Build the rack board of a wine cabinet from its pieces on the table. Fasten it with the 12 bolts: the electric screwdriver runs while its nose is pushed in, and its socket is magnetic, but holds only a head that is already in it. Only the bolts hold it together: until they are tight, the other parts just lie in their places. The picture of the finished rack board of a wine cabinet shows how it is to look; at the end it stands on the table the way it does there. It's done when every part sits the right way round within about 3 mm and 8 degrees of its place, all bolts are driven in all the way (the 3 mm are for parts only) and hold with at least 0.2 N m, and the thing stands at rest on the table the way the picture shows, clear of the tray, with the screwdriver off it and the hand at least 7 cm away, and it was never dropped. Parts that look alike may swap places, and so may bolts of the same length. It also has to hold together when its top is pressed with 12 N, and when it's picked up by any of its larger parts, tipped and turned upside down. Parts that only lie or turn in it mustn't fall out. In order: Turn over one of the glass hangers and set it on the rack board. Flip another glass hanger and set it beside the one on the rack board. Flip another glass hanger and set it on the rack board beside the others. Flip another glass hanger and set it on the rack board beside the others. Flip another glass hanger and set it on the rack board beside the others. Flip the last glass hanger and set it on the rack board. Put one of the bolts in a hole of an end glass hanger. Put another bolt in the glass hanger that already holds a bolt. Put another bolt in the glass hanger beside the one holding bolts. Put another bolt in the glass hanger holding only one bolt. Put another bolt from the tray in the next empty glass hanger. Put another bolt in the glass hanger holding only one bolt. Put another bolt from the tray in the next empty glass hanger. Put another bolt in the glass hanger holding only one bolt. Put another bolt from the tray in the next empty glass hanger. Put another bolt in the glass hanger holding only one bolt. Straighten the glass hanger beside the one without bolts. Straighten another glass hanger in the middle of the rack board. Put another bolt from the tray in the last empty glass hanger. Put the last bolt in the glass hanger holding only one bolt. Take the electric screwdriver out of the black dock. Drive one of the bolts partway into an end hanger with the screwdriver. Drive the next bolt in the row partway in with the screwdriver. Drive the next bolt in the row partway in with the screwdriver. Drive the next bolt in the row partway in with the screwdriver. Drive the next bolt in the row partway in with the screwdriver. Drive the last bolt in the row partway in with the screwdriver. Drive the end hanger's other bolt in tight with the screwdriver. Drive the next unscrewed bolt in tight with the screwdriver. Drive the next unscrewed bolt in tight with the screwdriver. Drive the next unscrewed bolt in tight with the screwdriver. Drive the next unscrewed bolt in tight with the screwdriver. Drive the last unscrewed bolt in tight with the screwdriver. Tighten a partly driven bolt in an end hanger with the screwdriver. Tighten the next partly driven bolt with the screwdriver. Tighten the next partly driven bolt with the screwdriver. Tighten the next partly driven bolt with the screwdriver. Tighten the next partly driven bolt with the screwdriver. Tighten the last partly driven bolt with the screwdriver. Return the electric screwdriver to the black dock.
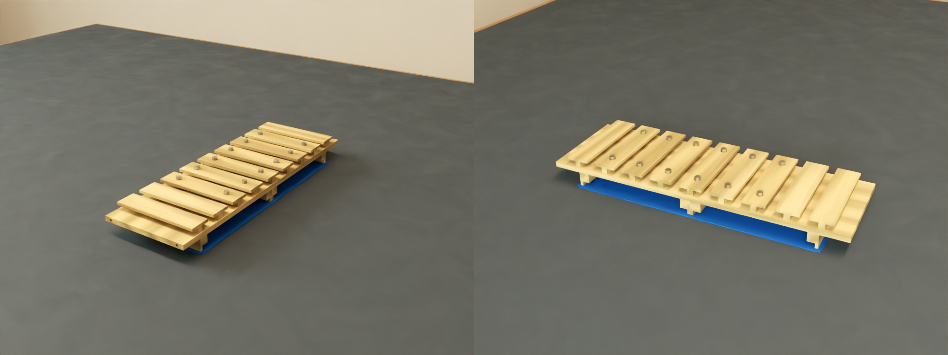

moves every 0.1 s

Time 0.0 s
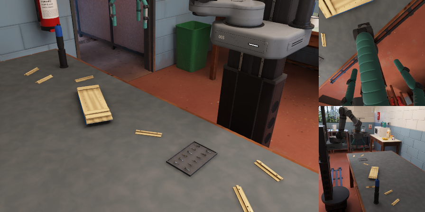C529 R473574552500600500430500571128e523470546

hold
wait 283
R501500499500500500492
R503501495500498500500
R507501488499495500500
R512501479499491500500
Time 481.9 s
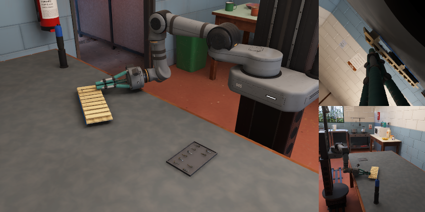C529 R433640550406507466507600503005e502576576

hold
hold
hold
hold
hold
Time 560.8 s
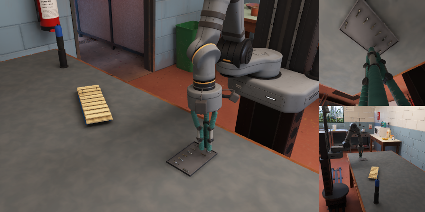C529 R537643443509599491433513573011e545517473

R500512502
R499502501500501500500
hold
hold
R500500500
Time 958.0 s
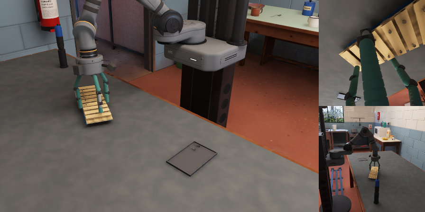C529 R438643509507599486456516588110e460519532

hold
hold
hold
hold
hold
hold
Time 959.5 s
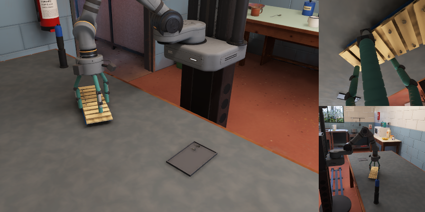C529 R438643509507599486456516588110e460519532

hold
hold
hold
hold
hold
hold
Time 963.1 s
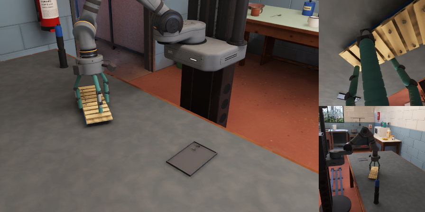C529 R438643509507599486456516588110e460519532

hold
hold
hold
hold
hold
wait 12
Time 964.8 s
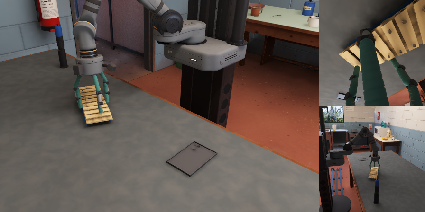C529 R438643509507599486456516588110e460519532

hold
hold
hold
hold
hold
hold
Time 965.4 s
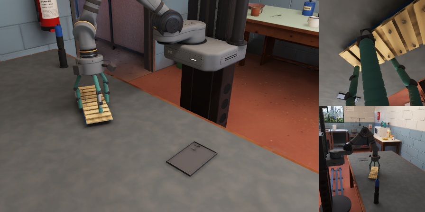C529 R438643509507599486456516588110e460519532

hold
hold
hold
hold
hold
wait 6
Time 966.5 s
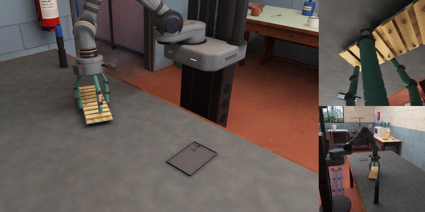C529 R438643509507599486456516588110e460519532

hold
hold
hold
hold
hold
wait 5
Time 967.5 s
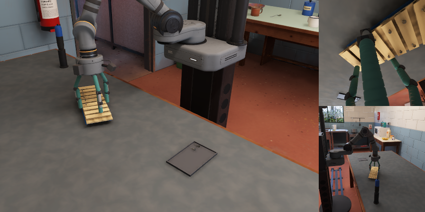C529 R438643509507599486456516588110e460519532

hold
hold
hold
hold
hold
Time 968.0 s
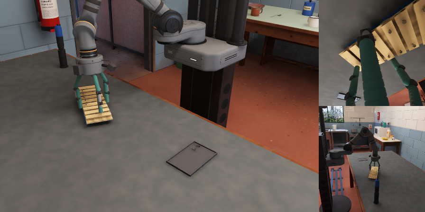C529 R438643509507599486456516588110e460519532

hold
hold
hold
hold
hold
hold
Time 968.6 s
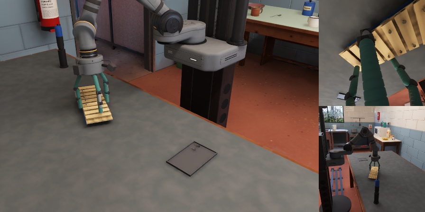C529 R438643509507599486456516588110e460519532

hold
hold
hold
R500499500500501500500
hold
R500499501500502500500
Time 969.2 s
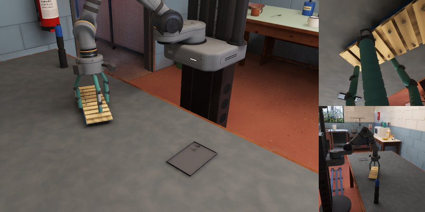C529 R438643509507599486456516589110e460519532

R500500501500503500500
R499500501500503500500
R499500500500503500500
R499499500500503500500
hold
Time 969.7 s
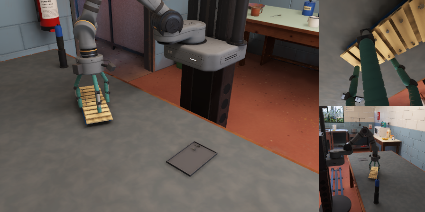C529 R438643509506599485461516591110e461519532

R500500501
hold
hold
hold
hold
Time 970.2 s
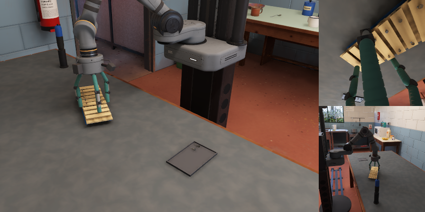C529 R438643509506599485462516591110e461519532

hold
hold
hold
hold
hold
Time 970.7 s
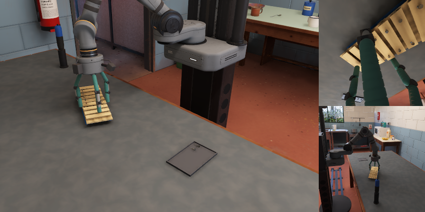C529 R438643509506599485462516591110e461519532

hold
hold
hold
hold
hold
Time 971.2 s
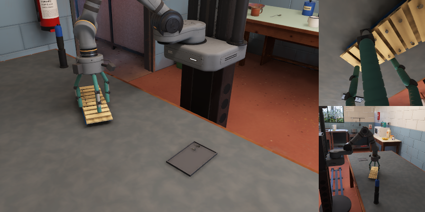C529 R438643509506599485462516591110e461519532

hold
hold
hold
hold
hold
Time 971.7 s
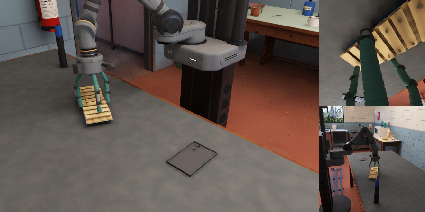C529 R438643509506599485462516591110e461519532

hold
hold
hold
hold
hold
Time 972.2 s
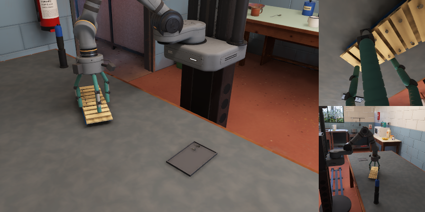C529 R438643509506599485462516591110e461519532

hold
hold
hold
hold
hold
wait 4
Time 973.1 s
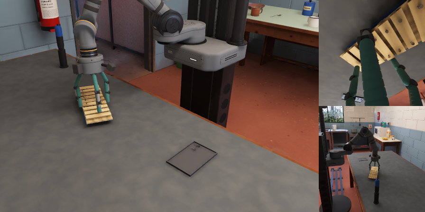C529 R438643509506599485462516591110e461519532

hold
hold
hold
hold
hold
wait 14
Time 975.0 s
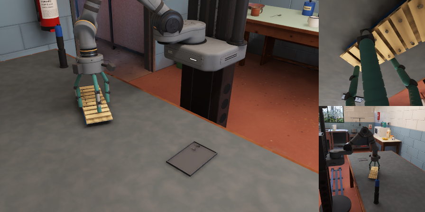C529 R438643509506599485462516591110e461519532

hold
hold
hold
hold
hold
hold
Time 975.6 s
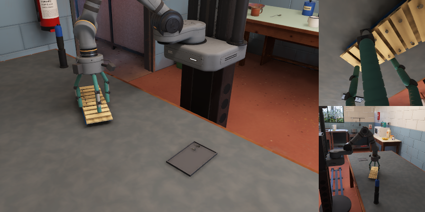C529 R438643509506599485462516591110e461519532

hold
hold
hold
hold
hold
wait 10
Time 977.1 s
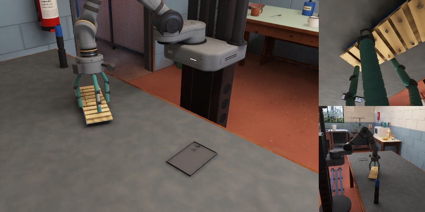C529 R438643509506599485462516591110e461519532

hold
hold
hold
hold
hold
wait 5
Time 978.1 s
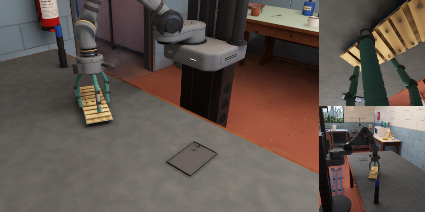C529 R438643509506599485462516591110e461519532

R500500499501500500500
R500500498502500501500
hold
hold
hold
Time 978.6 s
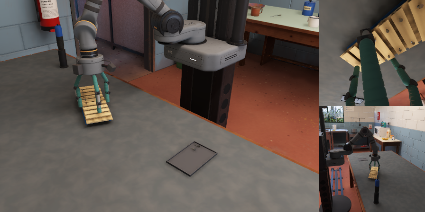C529 R438643509505599487461514591110e461519531

hold
hold
hold
hold
hold
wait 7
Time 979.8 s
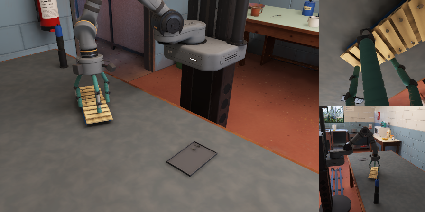C529 R438643509505599487461514591110e461519531

hold
hold
hold
hold
hold
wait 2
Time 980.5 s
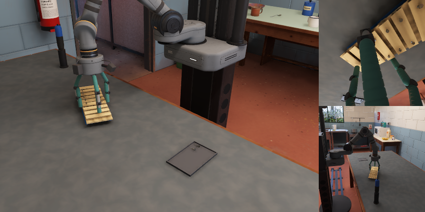C529 R438643509505599487461514591110e461519531

hold
hold
hold
hold
hold
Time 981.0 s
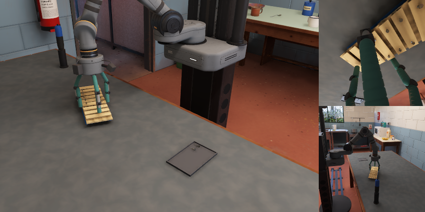C529 R438643509505599487461514591110e461519531

hold
hold
hold
hold
hold
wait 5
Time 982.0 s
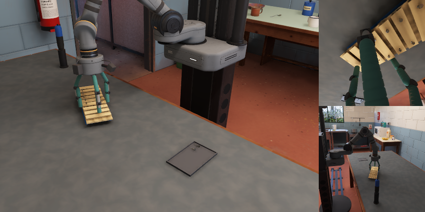C529 R438643509505599487461514591110e461519531

hold
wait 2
R500501500
R500502500
R500502500
hold
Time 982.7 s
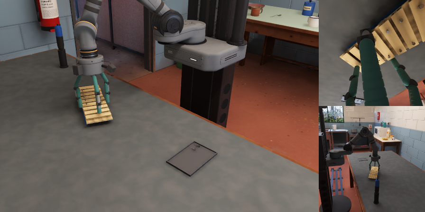C529 R438643509505599487462514591110e461519531

hold
hold
hold
hold
hold
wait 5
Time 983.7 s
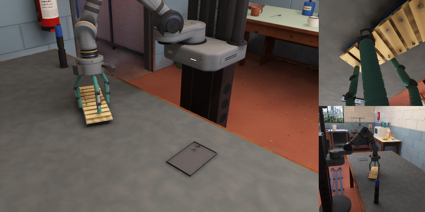C529 R438643509505599487462514591110e461519531

hold
hold
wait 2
R500500500500500500514
R500500500500500500507
hold
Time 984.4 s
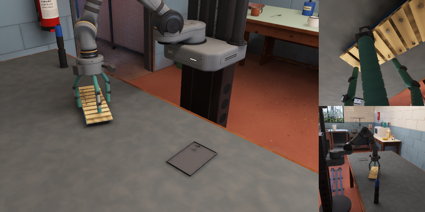C529 R438643509506599487462514591117e461519531

hold
hold
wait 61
R500500500500500500503
R500499499
R499497499
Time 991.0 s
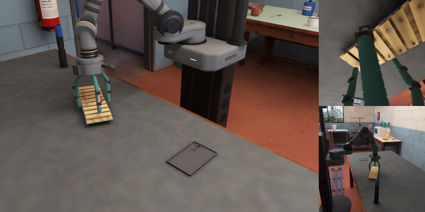C529 R438643509505599487462514591120e461519531

R499494500
R499490502
R498490506500501500500
R497492510
R494496515499501499500
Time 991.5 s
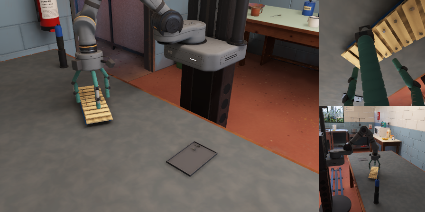C529 R437639511505599487462514592120e463516534

R491498520499502499500
R490500522
R491501521499502500500
R493502518
R494503514
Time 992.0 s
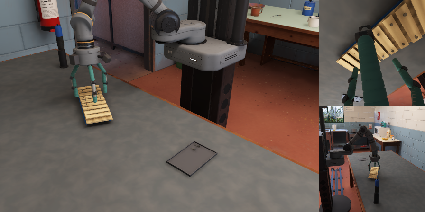C529 R432639522505599485465516592120e459516542

R497504508
R499504503
R500503501
R500501500500501500500
hold
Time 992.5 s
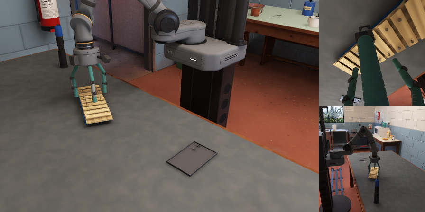C529 R431640524505599485465516592120e457517543

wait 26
R500500501
hold
hold
hold
hold
hold
hold
hold
hold
hold
hold
hold
hold
hold
hold
hold
hold
R501503500e502504500
R501507500
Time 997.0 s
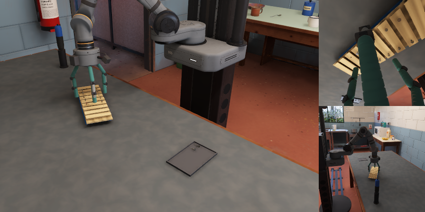C529 R431641524505599485466516593120e457518543

R500509500e501510500
R499506500
hold
hold
hold
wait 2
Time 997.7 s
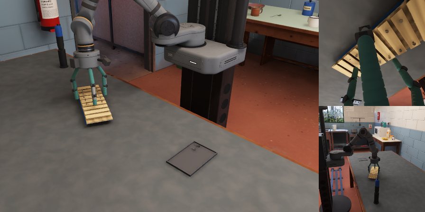C529 R431643524505599485466516593120e458520543

hold
R500500500500500500487
hold
hold
hold
hold
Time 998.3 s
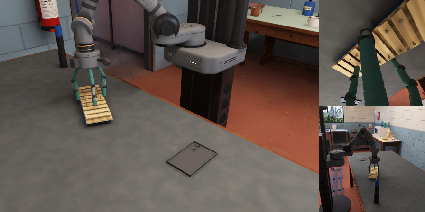C529 R431643524505599485466516593110e458520543

hold
hold
hold
hold
hold
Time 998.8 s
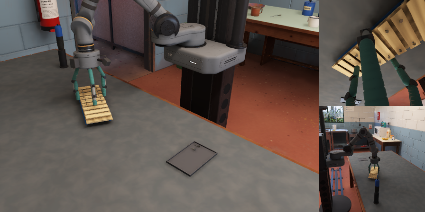C529 R431643524505599485466516593110e458520543

hold
hold
hold
hold
hold
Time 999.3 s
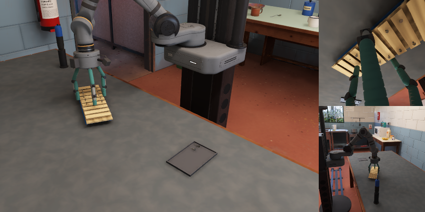C529 R431643524505599485466516593110e458520543

hold
hold
hold
hold
hold
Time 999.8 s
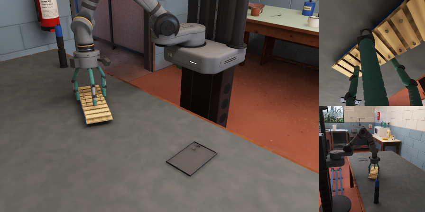C529 R431643524505599485466516593110e458520543

hold
hold
hold
hold
hold
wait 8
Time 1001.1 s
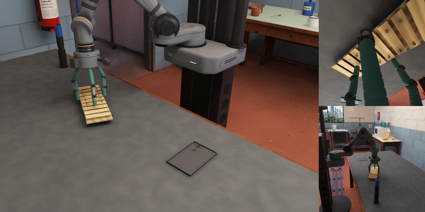C529 R431643524505599485466516593110e458520543

hold
hold
hold
hold
hold
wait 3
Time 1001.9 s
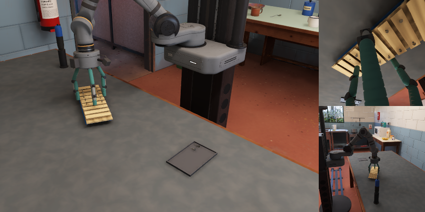C529 R431643524505599485466516593110e458520543

hold
hold
hold
hold
hold
hold
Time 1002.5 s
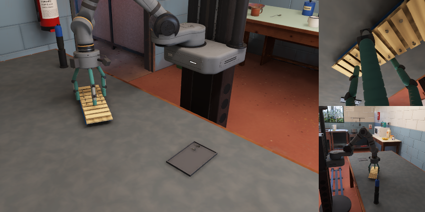C529 R431643524505599485466516593110e458520543

hold
hold
hold
hold
hold
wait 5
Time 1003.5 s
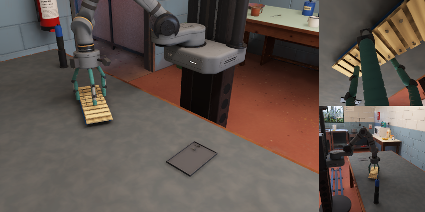C529 R431643524505599485466516593110e458520543

hold
hold
hold
hold
hold
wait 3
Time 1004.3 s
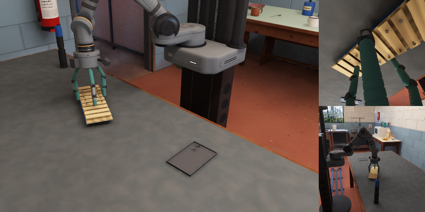C529 R431643524505599485466516593110e458520543

hold
hold
hold
hold
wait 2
R500499500
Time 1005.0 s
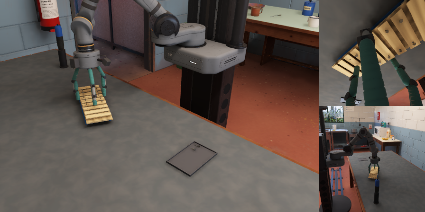C529 R431643524505599485466516593110e458520543

hold
hold
hold
hold
hold
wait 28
